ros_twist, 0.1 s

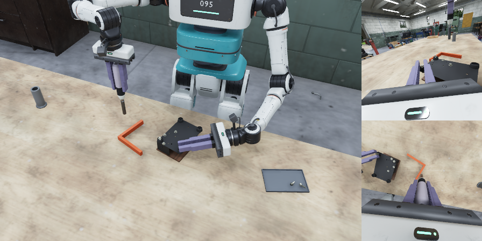R 469 -233 236, -1 0 -100, -3 -100 0, 30. L 544 22 76, 40 -91 -12, -91 -41 0, 14. Base. Camera 1271 244 918, -70 -22 -68, -29 96 -1

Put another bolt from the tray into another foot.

right_twist: {linear: {x: 0.000, y: 0.000, z: 0.000}, angular: {x: 0.00, y: 0.00, z: 0.00}}
right_gripper: {position: 0.000}
left_twist: {linear: {x: -0.006, y: 0.029, z: 0.069}, angular: {x: 0.00, y: 0.00, z: 0.00}}
left_gripper: {position: 0.014}
cmd_vel: {linear: {x: 0.000, y: 0.000}, angular: {z: 0.00}}
